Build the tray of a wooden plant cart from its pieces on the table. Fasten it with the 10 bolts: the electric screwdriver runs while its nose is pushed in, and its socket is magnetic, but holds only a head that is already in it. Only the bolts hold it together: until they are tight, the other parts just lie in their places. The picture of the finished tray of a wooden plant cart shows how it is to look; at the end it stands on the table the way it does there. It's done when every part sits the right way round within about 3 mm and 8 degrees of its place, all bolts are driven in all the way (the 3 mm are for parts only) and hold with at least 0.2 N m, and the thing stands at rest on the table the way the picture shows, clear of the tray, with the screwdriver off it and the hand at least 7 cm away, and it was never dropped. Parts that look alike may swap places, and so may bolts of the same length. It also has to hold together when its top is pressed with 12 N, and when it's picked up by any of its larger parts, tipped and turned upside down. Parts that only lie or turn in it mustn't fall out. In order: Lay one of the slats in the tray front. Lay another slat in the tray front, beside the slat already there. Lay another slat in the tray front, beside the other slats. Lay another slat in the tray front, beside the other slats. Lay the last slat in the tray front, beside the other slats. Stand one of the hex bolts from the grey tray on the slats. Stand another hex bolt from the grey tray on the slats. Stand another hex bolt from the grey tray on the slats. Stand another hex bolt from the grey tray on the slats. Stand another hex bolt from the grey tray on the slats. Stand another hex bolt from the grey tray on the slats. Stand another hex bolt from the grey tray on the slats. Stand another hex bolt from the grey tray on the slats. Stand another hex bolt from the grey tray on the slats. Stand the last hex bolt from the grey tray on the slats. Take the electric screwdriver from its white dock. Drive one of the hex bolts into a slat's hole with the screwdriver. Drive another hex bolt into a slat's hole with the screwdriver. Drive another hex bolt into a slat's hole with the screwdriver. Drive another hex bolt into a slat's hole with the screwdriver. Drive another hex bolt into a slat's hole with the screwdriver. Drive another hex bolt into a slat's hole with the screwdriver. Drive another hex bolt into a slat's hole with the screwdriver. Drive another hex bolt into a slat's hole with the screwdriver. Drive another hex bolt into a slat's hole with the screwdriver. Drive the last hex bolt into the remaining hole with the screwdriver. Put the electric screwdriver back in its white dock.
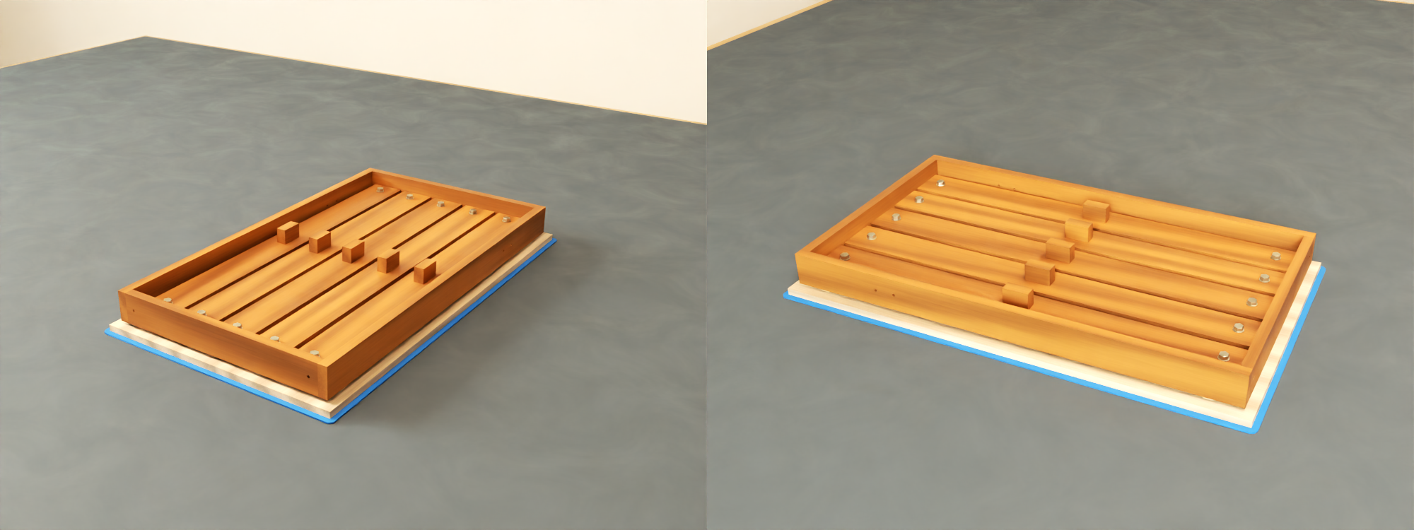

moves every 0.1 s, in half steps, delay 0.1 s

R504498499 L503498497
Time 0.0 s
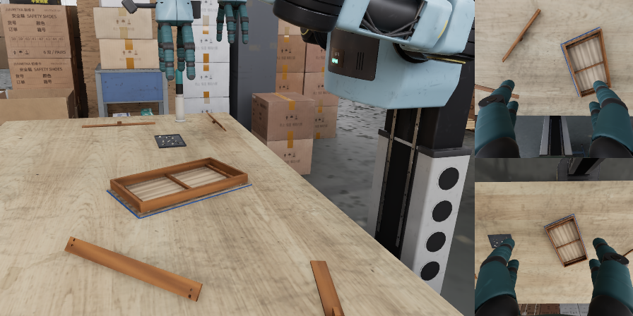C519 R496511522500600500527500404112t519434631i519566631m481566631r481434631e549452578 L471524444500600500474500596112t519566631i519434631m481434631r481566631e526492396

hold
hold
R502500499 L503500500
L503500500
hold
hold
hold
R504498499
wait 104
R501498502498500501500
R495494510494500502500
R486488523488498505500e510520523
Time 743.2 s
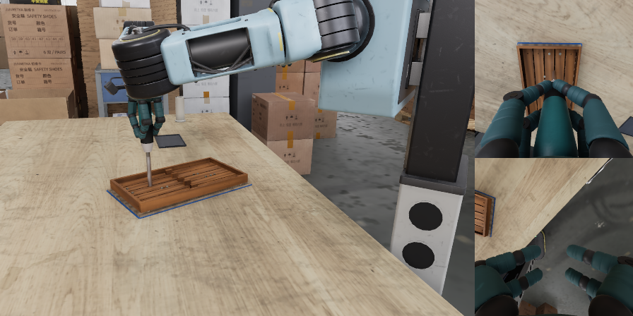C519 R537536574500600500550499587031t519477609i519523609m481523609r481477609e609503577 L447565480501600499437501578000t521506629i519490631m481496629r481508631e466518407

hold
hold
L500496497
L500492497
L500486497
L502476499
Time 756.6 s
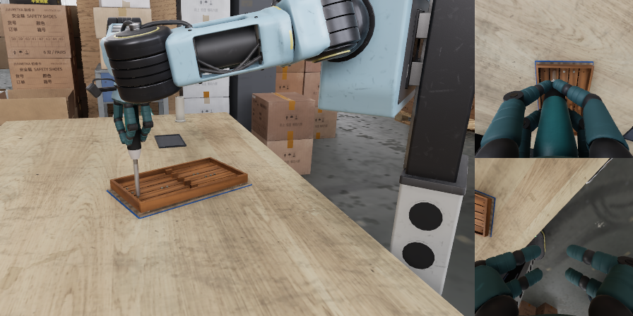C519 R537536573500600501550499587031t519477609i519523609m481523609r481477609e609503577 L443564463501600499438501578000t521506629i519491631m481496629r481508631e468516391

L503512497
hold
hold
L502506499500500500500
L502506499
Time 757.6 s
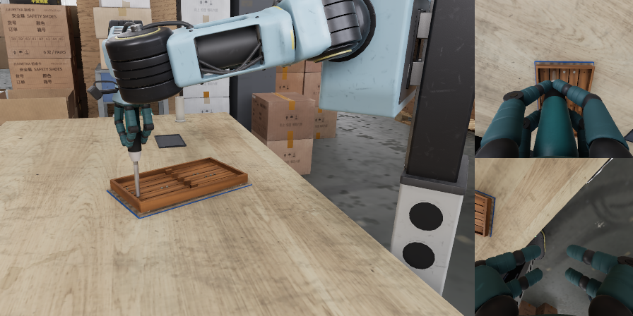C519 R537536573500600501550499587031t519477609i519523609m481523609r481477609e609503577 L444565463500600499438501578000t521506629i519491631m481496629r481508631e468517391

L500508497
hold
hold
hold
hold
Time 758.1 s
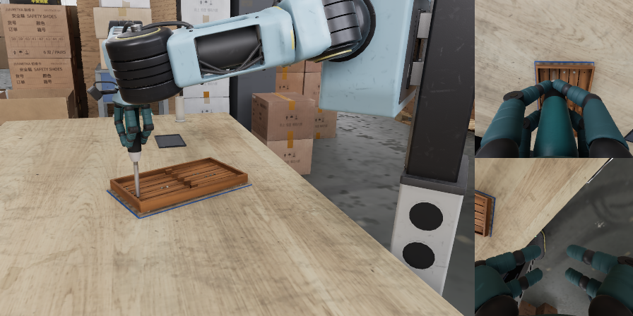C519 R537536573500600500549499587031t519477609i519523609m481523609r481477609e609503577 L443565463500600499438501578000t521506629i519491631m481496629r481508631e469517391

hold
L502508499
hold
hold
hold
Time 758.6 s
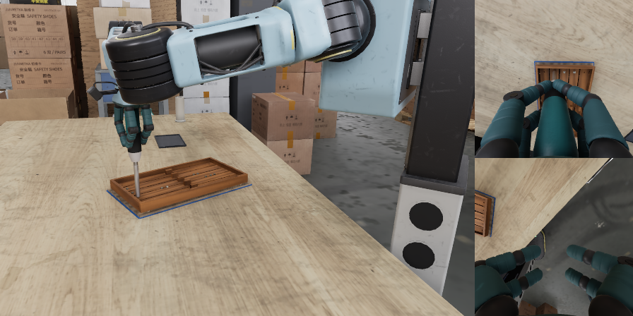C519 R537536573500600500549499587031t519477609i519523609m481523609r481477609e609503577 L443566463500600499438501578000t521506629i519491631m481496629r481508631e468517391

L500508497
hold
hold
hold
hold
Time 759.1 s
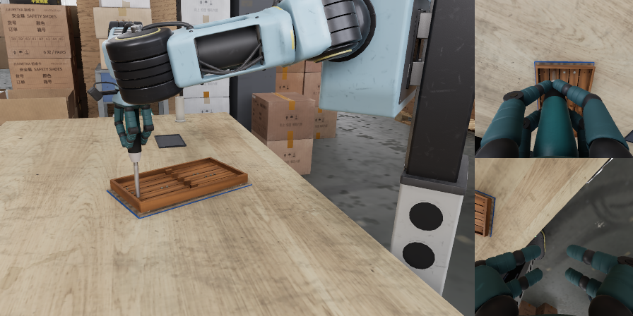C519 R537536574500600500550499587031t519477609i519523609m481523609r481477609e609503577 L443566463500600499438501578000t521506629i519491631m481496629r481508631e469517391

L500508497
hold
hold
hold
L502508499
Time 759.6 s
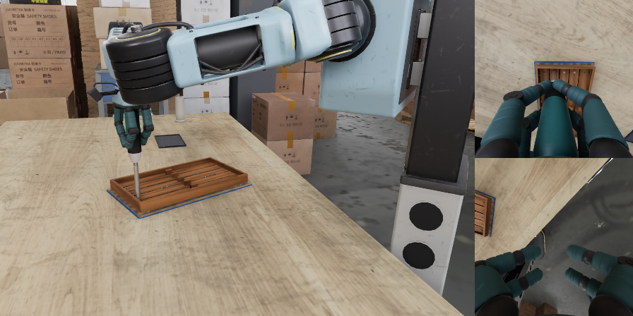C519 R537536574500600500550499587031t519477609i519523609m481523609r481477609e609503577 L443566463500600499438501578000t521506629i519491631m481496629r481508631e469517391

hold
hold
L500508497
hold
hold
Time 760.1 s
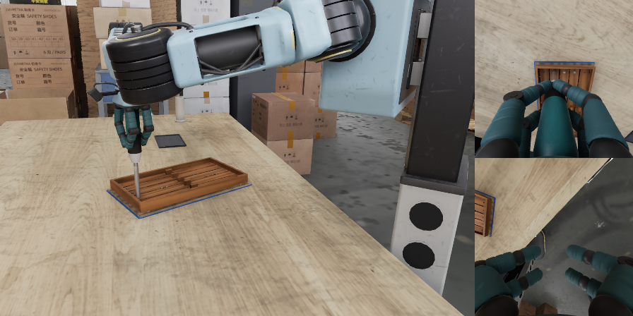C519 R537536573500600501550499587031t519477609i519523609m481523609r481477609e609503577 L443566463500600499438501578000t521506629i519491631m481496629r481508631e469517391

hold
hold
L502508499
hold
hold
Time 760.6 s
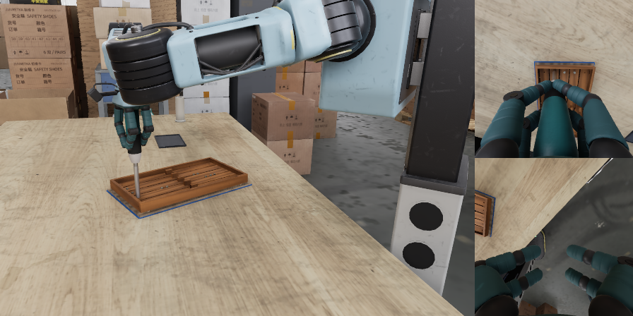C519 R537536574500600500550499587031t519477609i519523609m481523609r481477609e609503577 L443566463500600499438501578000t521506629i519491631m481497629r481508631e469517391

L500508497
hold
L500508497
hold
hold
hold
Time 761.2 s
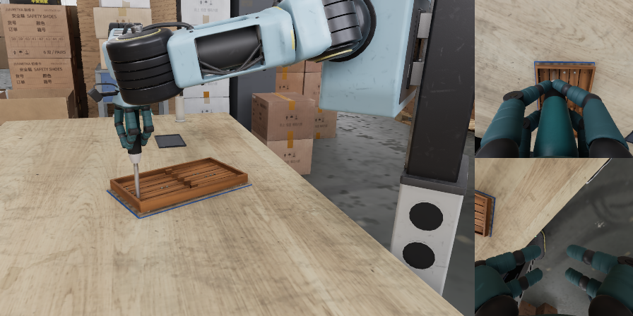C519 R537536574500600500550499587031t519477609i519523609m481523609r481477609e609503577 L443566463500600499438501578000t521505629i519490631m481497629r481508631e469517391

hold
Le507530505
hold
hold
L500504497
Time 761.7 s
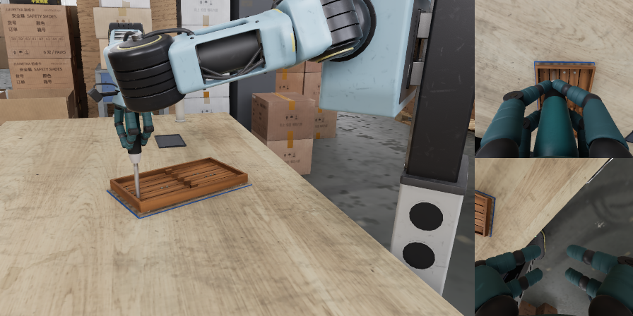C519 R537536573500600500549499587031t519477609i519523609m481523609r481477609e609503577 L443566463500600499438501578000t521505629i519490631m481497629r481508631e469519391

L500498497
L502492499
L502488499
L502486499
L500484500
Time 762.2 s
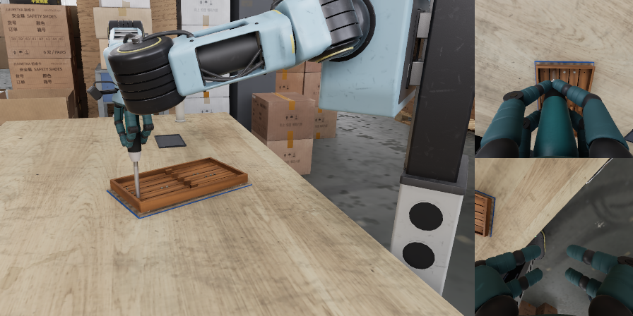C519 R537536574500600500550499587031t519477609i519523609m481523609r481477609e609503577 L443565463501600499438501578000t521505629i519491631m481497629r481508631e469520392

hold
L502486499
hold
hold
hold
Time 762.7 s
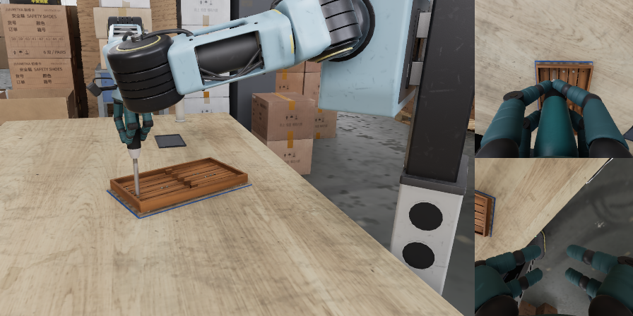C519 R537536573500600501550499587031t519477609i519523609m481523609r481477609e609503577 L443563463500600499438501578000t521506629i519491631m481497629r481508631e469520392

hold
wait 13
L502492499
L503484497
L511472506
L524464524
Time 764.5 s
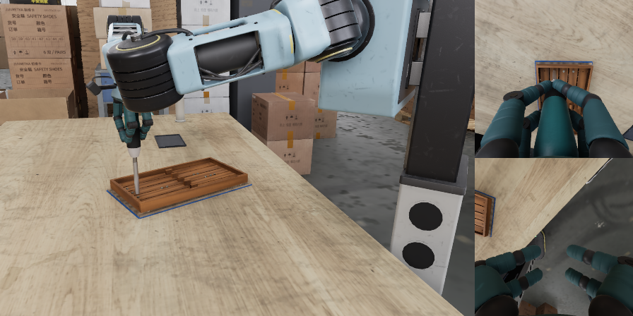C519 R536536573500600501550499587031t519477609i519523609m481523609r481477609e609503577 L443562463500600499438501578000t521506629i519491631m481497629r481508631e469519392

L539462548
L555470569e485490556
L559480573e486486557
L553490563
L537492542
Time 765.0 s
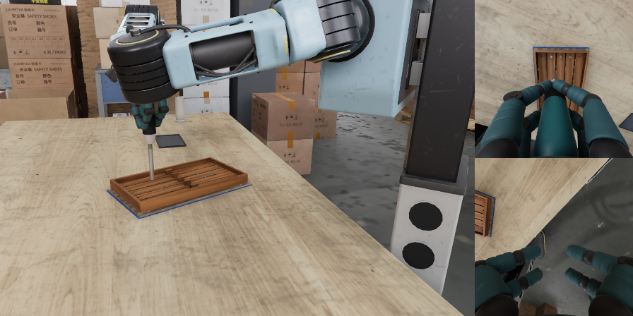C519 R537536574501600501550499587031t519477609i519523609m481523609r481477609e609503577 L451557473500600499438501578000t521506629i519491631m481497629r481508631e467518399

L521496521
L509496508
L504498502
hold
hold
hold
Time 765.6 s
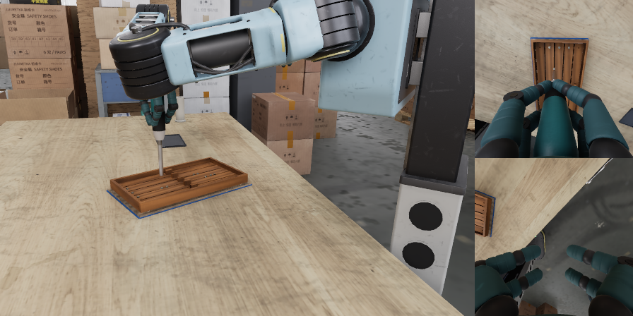C519 R537536574500600501550499587031t519477609i519523609m481523609r481477609e609503577 L455557477500600499438501578000t521506629i519491631m481497629r481508631e466517403

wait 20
L502502496
L500510494501500502500
L501518492
L499522493
L500524494
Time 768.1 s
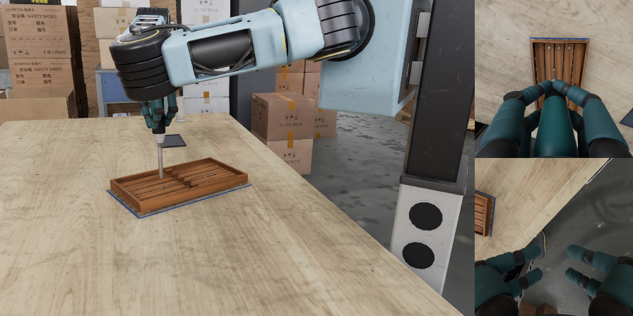C519 R537536574500600500550499587031t519477609i519523609m481523609r481477609e609503577 L455559477500600500438500578000t521506629i519491631m481497629r481508631e467518402

L502522496
L503520497
L503516497
L503512497
L502508499
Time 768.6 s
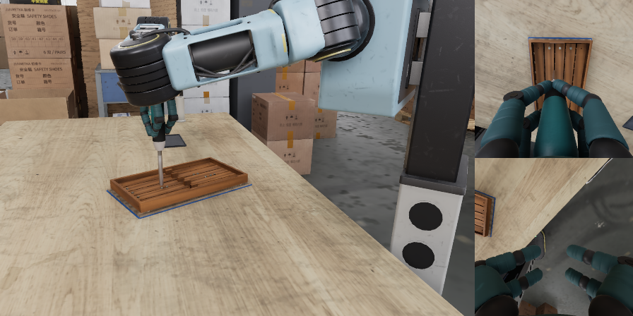C519 R537536574500600500550499587031t519477609i519523609m481523609r481477609e609503577 L455563477500600500438500578000t521506629i519491631m481497629r481508631e467519402

L502506499
L502506499
hold
hold
hold
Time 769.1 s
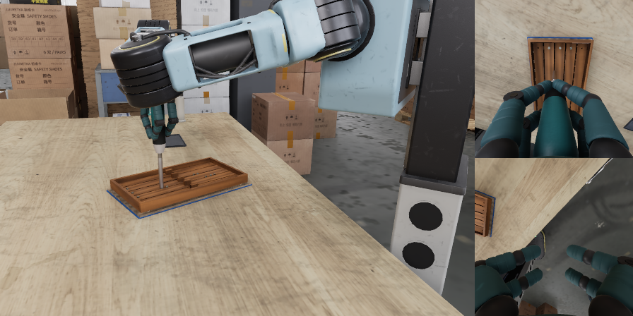C519 R537536574500600501550499587031t519477609i519523609m481523609r481477609e609503577 L455565477500600500438500578000t521506629i519491631m481497629r481508631e467520401

hold
hold
hold
hold
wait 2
L502502499500514500500
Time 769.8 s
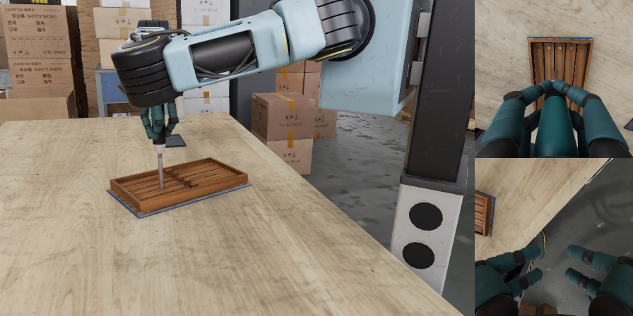C519 R537536574500600500550499587031t519477609i519523609m481523609r481477609e609503577 L455565477500600500438500578000t521506629i519491631m481497629r481508631e467520401

L502502499500530500500
L502502499500556500500
L500502497500580500500
L499502496500598500500
L499502496500610500500
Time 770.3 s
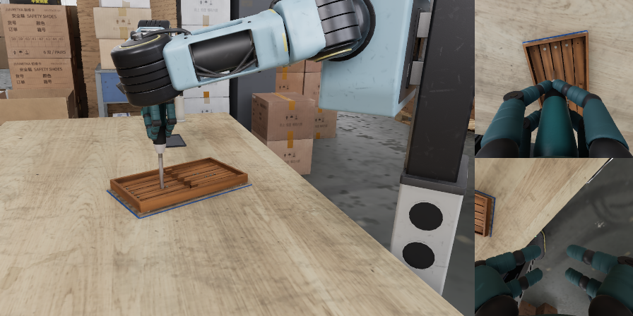C519 R537536574500600500550499587031t519477609i519523609m481523609r481477609e609503577 L455565477500600500458500591000t521505629i519491631m481497629r481508631e467519402

L499502496500608500500
L499500498500604500500
L499500498502584499500
L499500498502564499500
L500502497500526500500
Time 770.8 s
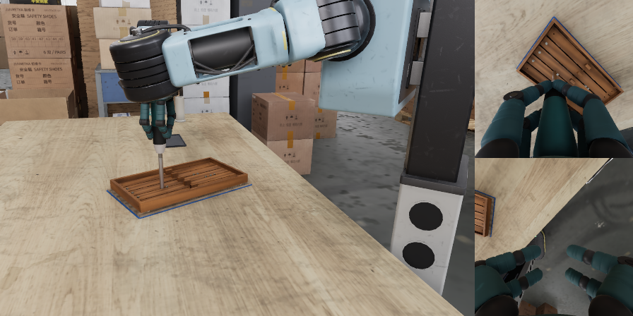C519 R537536574500600500550499587031t519477609i519523609m481523609r481477609e609503577 L455565477500600500525500597000t521505629i519491631m481497629r481508631e467518401

L500502497501486502500
L503500497501442502500
L503500497500408500500
L502502499500386500500
L503502500500376500500
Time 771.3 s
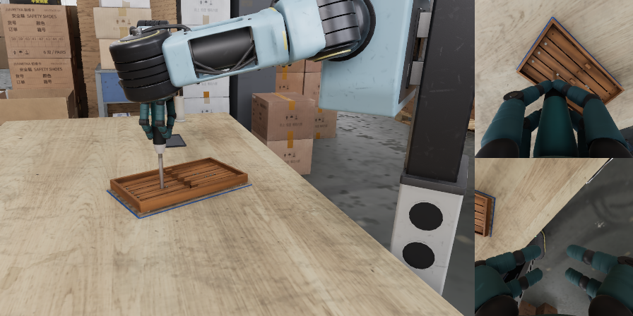C519 R537536574500600500549499587031t519477609i519523609m481523609r481477609e609503577 L455565476500600500515500599000t521506629i519491631m481497629r481508631e467518401

L503502500500382500500
L504502499500396500500
L502502499500426500500
L502502499500456500500
hold
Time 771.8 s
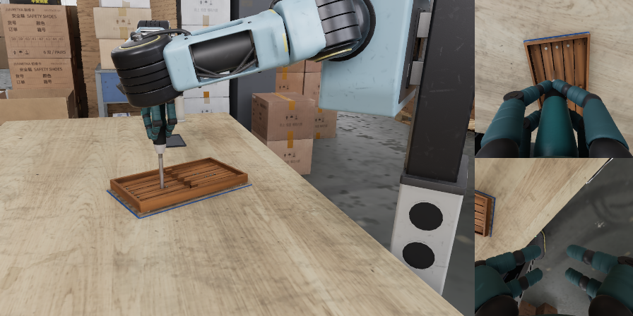C519 R537536574500600500550499587031t519477609i519523609m481523609r481477609e609503577 L455565477500600500445500583000t521506629i519491631m481497629r481508631e467520401

hold
hold
hold
hold
hold
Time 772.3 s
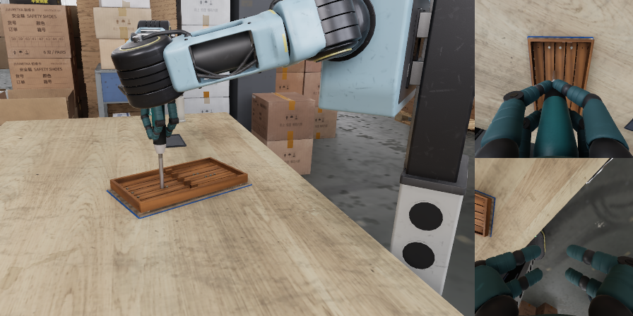C519 R537536574500600500549499587031t519477609i519523609m481523609r481477609e609503577 L455565477500600500438500578000t521506629i519491631m481497629r481508631e467520402

L500502497501502502500
L500500497501516502500
L500500497500536500500
L500500497500562500500
L500502497500584500500
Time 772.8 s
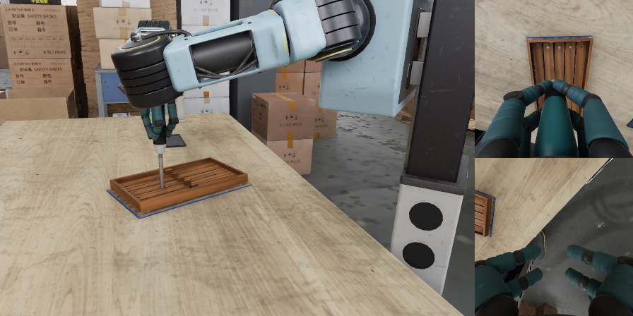C519 R537536574500600500550499587031t519477609i519523609m481523609r481477609e609503577 L455565477500600500443500582000t521506629i519491631m481497629r481508631e467520401

L500498497501600502500
L500498497501610502500
L497498497500608500500
L499498498500600500500
L499498498500580500500
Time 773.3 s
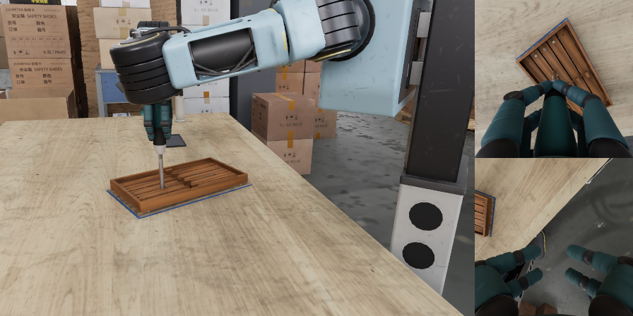C519 R537536573500600501549499587031t519477609i519523609m481523609r481477609e609503577 L455565476500600500503500600000t521506629i519491631m481497629r481508631e467519401

L500498497500556500500
L500498497501516502500
L500498497503476500500
L502498499503434500500
L502498499500402500500
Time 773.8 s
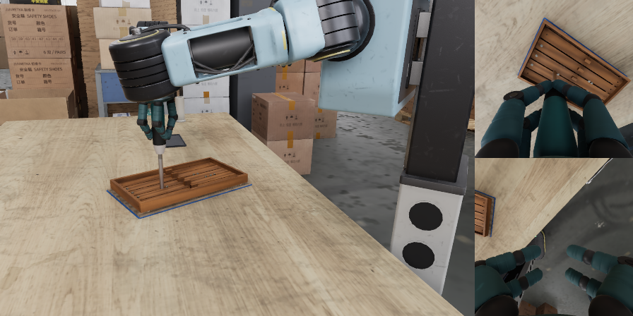C519 R537536574500600500549499587031t519477609i519523609m481523609r481477609e609503577 L455565476500600500534500594000t521506629i519491631m481497629r481508631e467518401

L504498499500382500500
L504498499500376500500
L504498499500386500500
L502498499500402500500
L502498499500434500500
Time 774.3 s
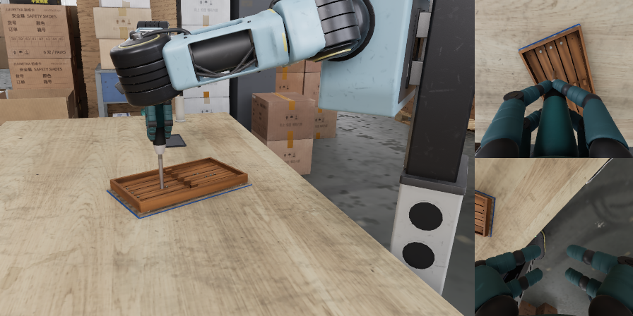C519 R537536574500600500550499587031t519477609i519523609m481523609r481477609e609503577 L455565477500600500463500593000t521506629i519491631m481497629r481508631e467520401

L502498499500462500500
hold
hold
hold
hold
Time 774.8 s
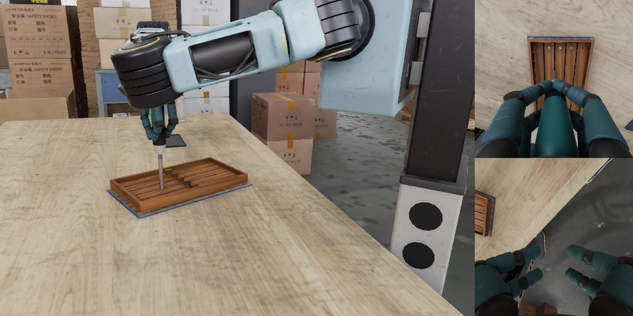C519 R537536574500600500550499587031t519477609i519523609m481523609r481477609e609503577 L455565477500600500438501578000t521506629i519491631m481497629r481508631e467520401

hold
hold
hold
L500496497
L500490497
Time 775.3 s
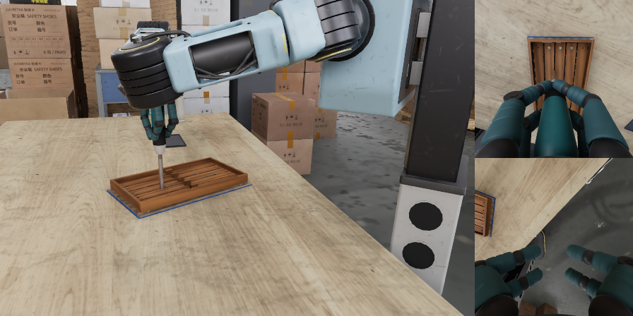C519 R537536574500600500550499587031t519477609i519523609m481523609r481477609e609503577 L455565477500600500438500578000t521506629i519491631m481497629r481508631e467520401

L502480496
L503472497
L504464499
L506462500
L507464502
